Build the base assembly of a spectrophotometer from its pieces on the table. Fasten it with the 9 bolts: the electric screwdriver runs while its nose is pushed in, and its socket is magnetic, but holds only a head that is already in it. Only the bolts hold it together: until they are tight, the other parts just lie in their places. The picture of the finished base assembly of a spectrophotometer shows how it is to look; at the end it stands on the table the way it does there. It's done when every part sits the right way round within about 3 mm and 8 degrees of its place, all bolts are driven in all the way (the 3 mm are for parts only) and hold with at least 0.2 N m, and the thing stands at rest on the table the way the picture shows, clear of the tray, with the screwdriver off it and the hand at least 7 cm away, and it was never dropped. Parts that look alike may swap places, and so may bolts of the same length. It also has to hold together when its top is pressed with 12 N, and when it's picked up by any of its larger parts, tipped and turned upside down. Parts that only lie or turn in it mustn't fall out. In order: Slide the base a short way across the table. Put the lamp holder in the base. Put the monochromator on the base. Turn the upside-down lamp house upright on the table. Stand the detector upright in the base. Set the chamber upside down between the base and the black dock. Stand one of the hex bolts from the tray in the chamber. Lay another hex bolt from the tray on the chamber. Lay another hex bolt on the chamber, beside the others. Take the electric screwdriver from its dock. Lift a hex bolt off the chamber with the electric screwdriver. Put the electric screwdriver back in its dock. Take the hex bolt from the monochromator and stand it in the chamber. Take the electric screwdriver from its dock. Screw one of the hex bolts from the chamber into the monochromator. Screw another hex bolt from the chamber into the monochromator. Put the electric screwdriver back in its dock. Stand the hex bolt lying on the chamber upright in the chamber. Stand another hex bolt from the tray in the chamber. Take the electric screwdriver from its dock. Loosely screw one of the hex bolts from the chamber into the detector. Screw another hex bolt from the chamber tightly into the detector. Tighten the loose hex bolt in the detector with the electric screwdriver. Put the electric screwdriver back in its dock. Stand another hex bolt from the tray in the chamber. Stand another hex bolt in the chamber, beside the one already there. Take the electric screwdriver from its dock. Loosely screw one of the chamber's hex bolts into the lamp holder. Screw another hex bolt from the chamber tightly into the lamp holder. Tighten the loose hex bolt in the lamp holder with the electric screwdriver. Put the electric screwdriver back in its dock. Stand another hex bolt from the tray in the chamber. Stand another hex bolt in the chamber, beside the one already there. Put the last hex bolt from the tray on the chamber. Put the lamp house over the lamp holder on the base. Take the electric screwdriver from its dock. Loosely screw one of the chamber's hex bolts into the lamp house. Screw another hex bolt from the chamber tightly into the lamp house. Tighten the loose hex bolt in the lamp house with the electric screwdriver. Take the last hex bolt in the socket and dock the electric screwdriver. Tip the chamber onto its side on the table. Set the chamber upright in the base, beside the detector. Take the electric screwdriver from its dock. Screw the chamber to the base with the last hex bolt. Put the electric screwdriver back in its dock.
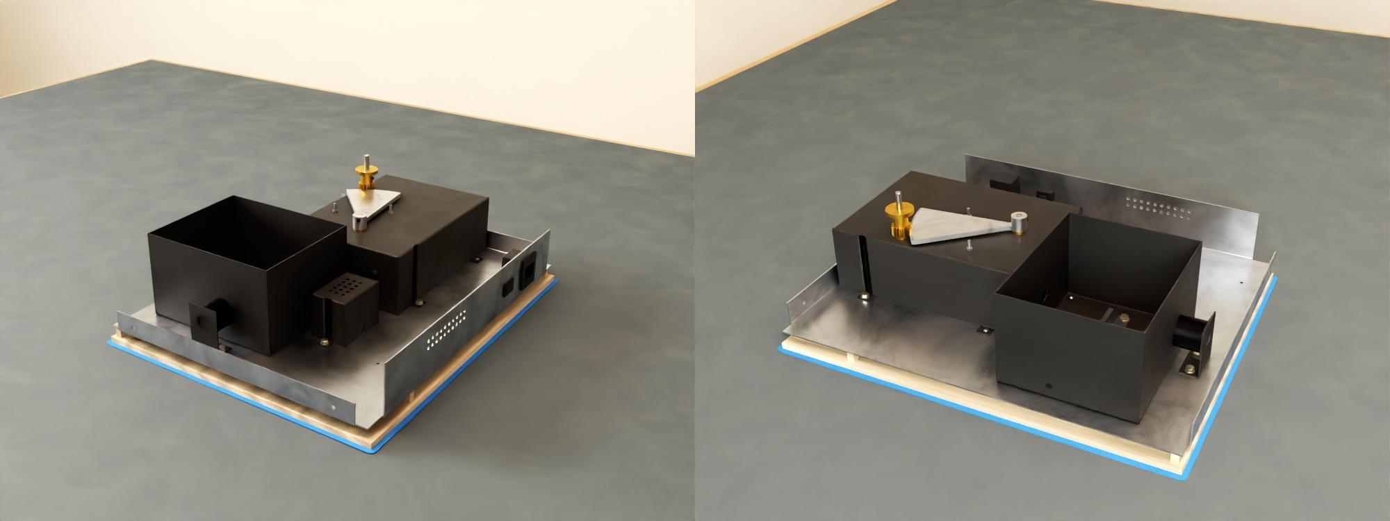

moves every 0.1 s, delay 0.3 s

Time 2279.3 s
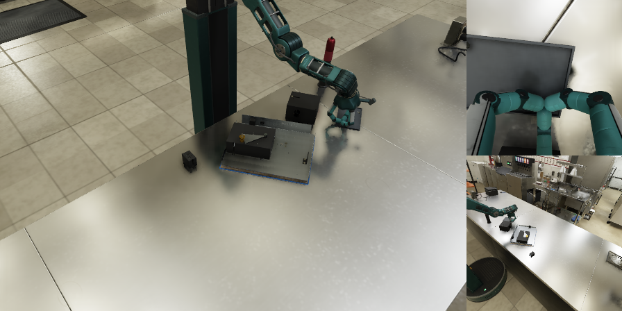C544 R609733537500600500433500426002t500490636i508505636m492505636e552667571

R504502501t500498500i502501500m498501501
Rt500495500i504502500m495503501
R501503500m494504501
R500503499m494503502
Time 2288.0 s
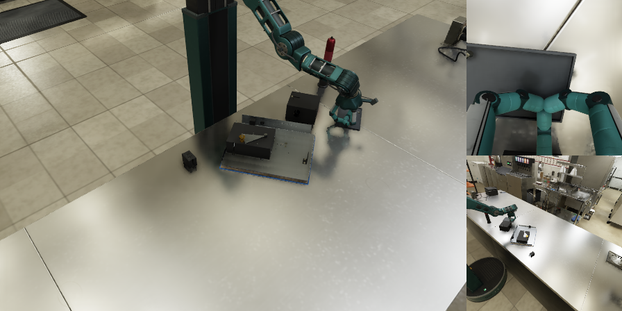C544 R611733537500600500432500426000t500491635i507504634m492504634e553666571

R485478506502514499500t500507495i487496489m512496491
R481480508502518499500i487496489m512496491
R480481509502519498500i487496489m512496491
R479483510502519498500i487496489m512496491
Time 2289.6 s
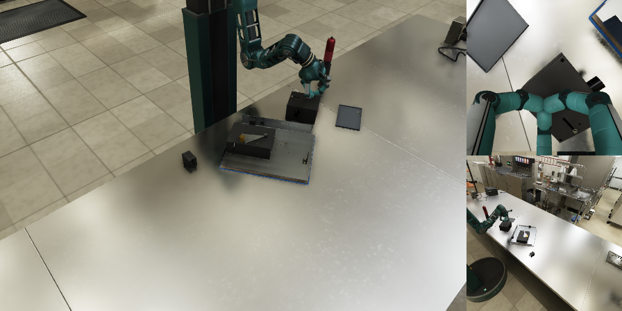C544 R575710553518598498402518508000t500491635i507504635m492504634e517694604

R485504507500509498500i486496488m513496490
R492503504500505500500i486496488m513496490
R497501501i486496488m513496490
Rt500506496i486496488m513496490
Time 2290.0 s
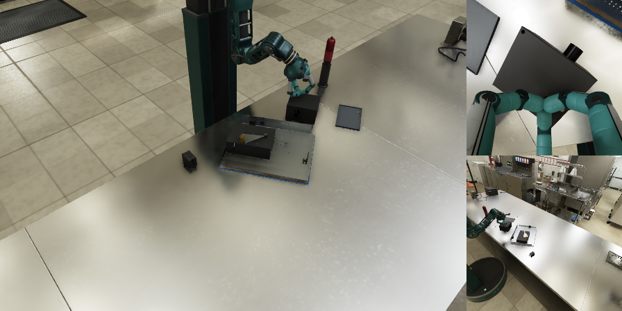C544 R565712558523597493407524529000t500491635i506504635m493504635e509695617

Ri486496488m513496490
Ri486496488m513496490
Ri486496488m513496490
Ri486496488m513496490
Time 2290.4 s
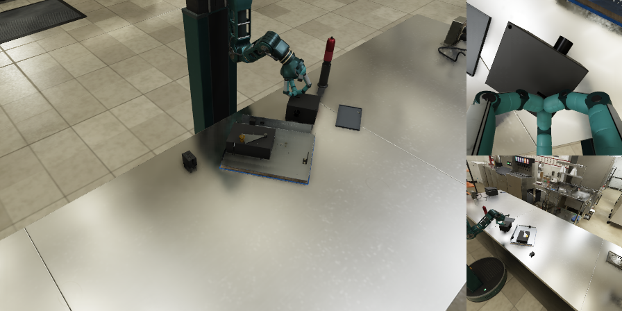C544 R564713558523597493408524531000t500491635i506504635m493504635e508695618

Ri486496488m513496490
Ri486496488m513496490
Ri486496488m513496490
Ri486496488m513496490
Rt500506497i486496488m513496490
Ri486496488m513496490
R500502500i486496488m513496490
R500504500i486496487m513496489
R500506500i486496487m513496489
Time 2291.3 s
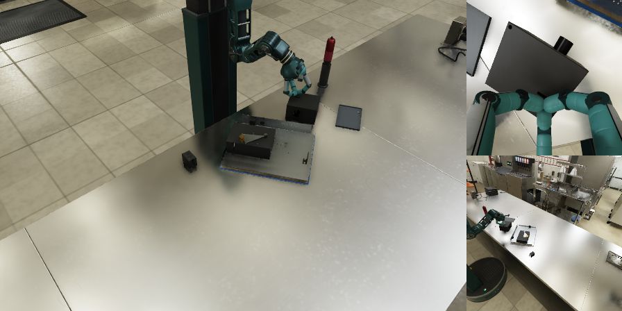C544 R564713558523597493408524531000t500491635i506504635m493504635e508695618

R500507500i486496487m513496489
R500506500i486496487m513496489
R500505500i486496487m513496489
R500504500i486496487m513496489
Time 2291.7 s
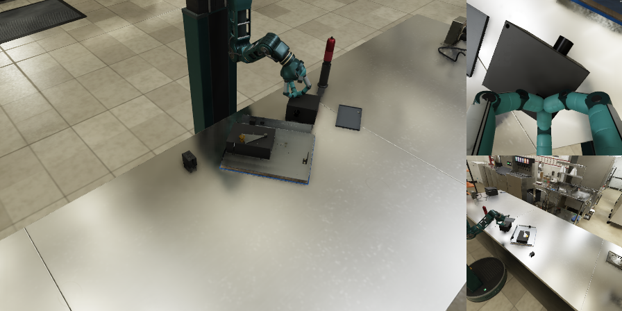C544 R564715558523597493408524531000t500491635i506504635m493504635e508695619

R500503500i486496487m513496489
Rt500505497i486496488m513497490
R500502500500500500500i486496488m513497490
Ri486496488m513497490
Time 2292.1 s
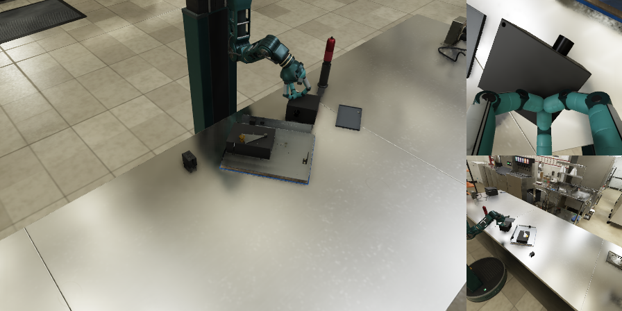C544 R564716558523597492408524531000t500491635i506504635m493504634e507695620

Ri486496488m513497490
Ri486496488m513497490
Rt500504498i489496490m510497492
Rt500502499i495499496m504499497
Rt500499500i501500500m499500500
hold
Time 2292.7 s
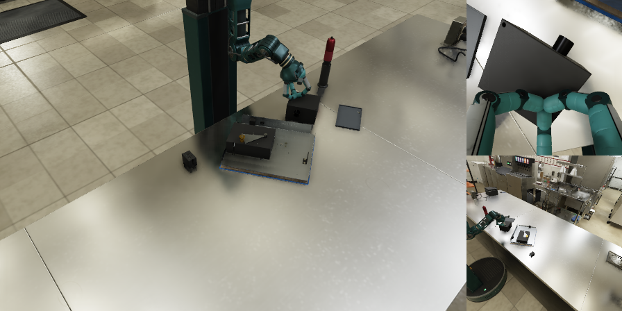C544 R564716558523597492408524531000t500491635i506504635m493504634e507695620

Rt500498500i502501500m498501500
Rt500497500i503502501m497502501
Rt500496500i504503501
Ri505503501
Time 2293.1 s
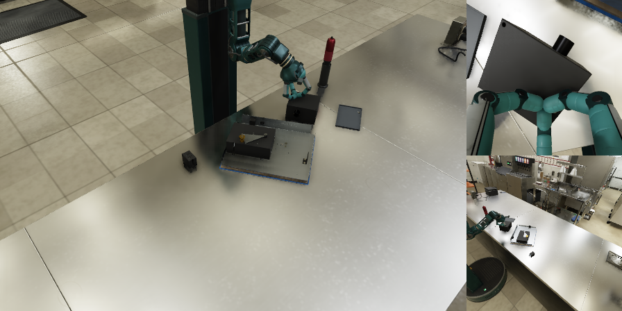C544 R564716558523597492408524531001t500489635i507504634m492505634e507695620

Rt500499500m497502501
Ri504502502
Ri504502502m497502502
Rm497502502
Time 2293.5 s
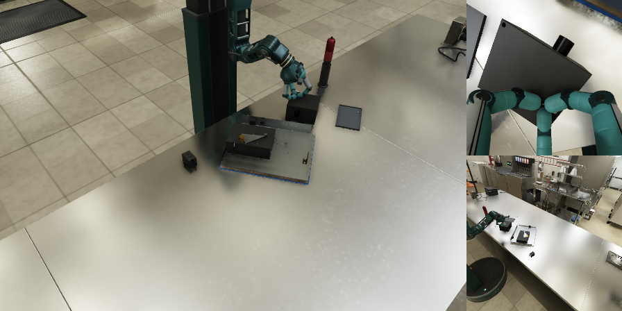C544 R564716558523597492408524531007t500486635i510506634m491505634e507695620

Ri503502503
hold
R500501500m497502502
R500498500
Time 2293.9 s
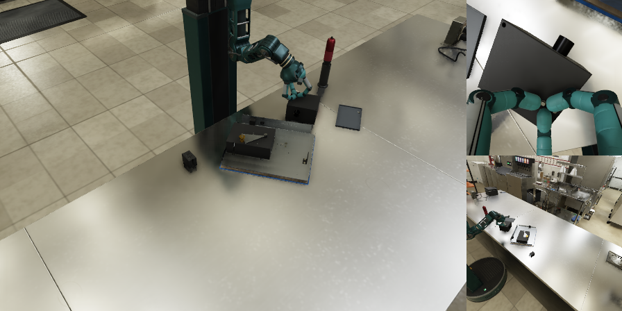C544 R564716558523597492408524531009t500486635i511506634m489506634e507695620

R499493500m498501502
R497485501m500500501
R494479502
R495484502t500499501
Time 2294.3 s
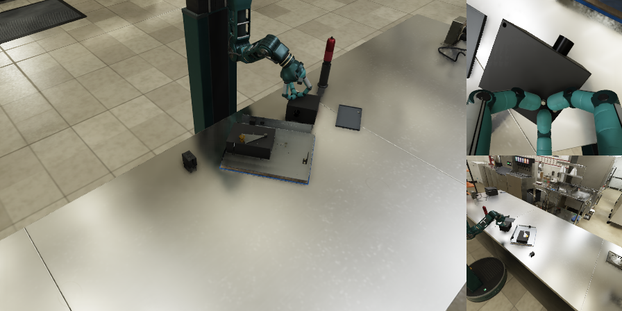C544 R564715558523597492408524531012t500486635i513507636m487508635e508696619

hold
hold
hold
hold
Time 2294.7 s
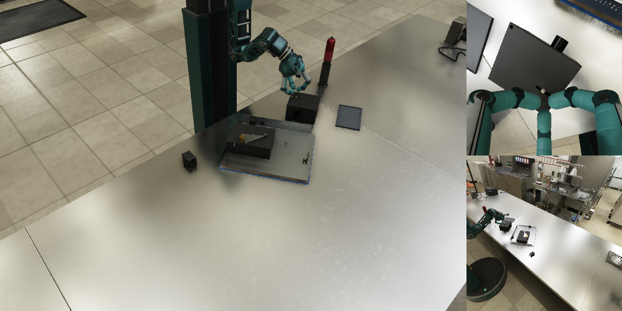C544 R562709559523597492408524531013t500485636i513508636m487507636e509695617

Rm499500501
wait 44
R500500499500500501500
R501501499501500503500
R503504499502500506500
R504507499503500509500
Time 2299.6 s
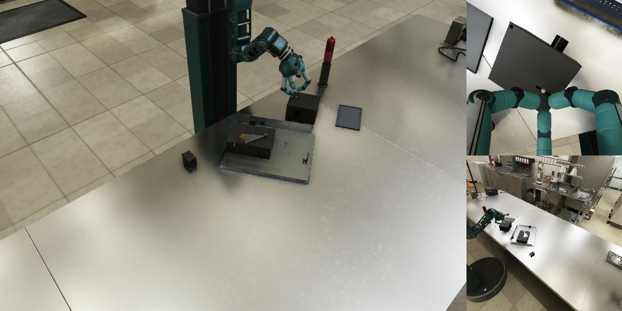C544 R562709559522597492408524531013t500485636i513508636m487508637e509695617

R505508499503500511500
R505507499503500512500
R504507499503500510500t500501500i499500500m501500500
R502507499502500506500
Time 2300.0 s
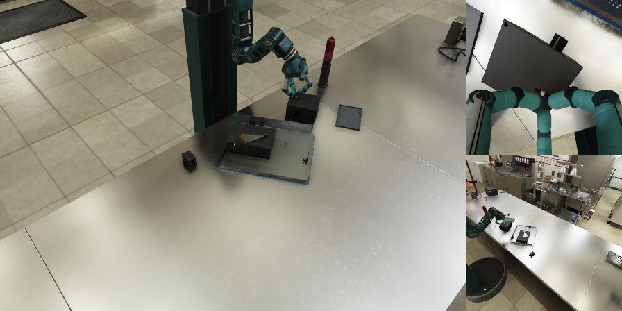C544 R563712558510599496406511532013t500485636i513508636m487508637e512695611

R500506499501500503500
R500505500
R500504500
R498502501
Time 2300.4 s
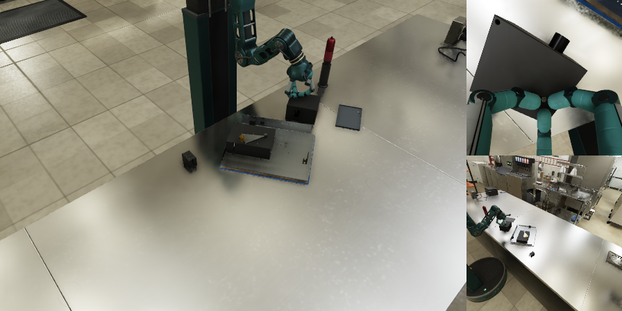C544 R564715558500600500405500532012t500486636i512507636m487507637e516695608

R497501501
R496501501
R496500501
R496500502
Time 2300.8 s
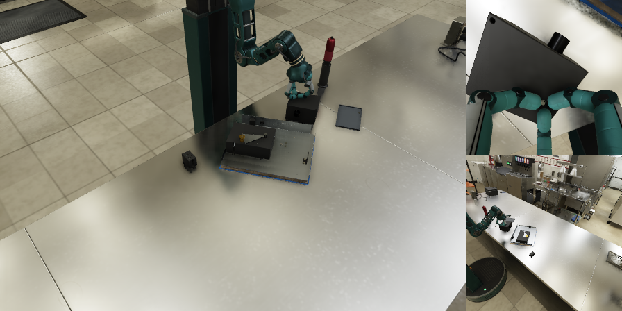C544 R563716558500600500405500532012t500486636i512507636m487507637e515695609

R496500501
hold
hold
hold
